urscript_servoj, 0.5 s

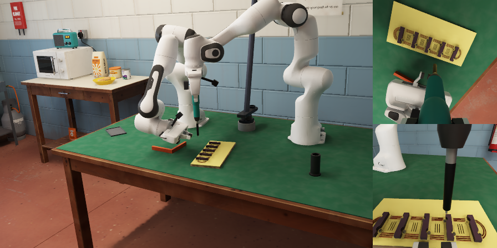R joints 32 33 -21 130 88 88 19, 467 -91 100, -26 94 -24, 96 27 0, 12. L joints 17 6 28 117 -3 57 -11, 468 -38 298, 1 -1 -100, 85 53 0, 34. Camera 1935 900 729, -79 -54 -30, -54 84 -7
servoj([0.5641, 0.5673, -0.3719, 2.2709, 1.5316, 1.5387, 0.3324]) # right
rq_move(216) # right
servoj([0.3010, 0.1047, 0.4839, 2.0477, -0.0554, 0.9874, -0.1970]) # left
rq_move(146) # left

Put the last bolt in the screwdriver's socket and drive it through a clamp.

servoj([0.5335, 0.5515, -0.3941, 2.2732, 1.4887, 1.5622, 0.3373]) # right
rq_move(234) # right
servoj([0.2291, 0.1606, 0.4218, 2.1305, -0.0797, 0.8514, -0.3683]) # left
rq_move(252) # left
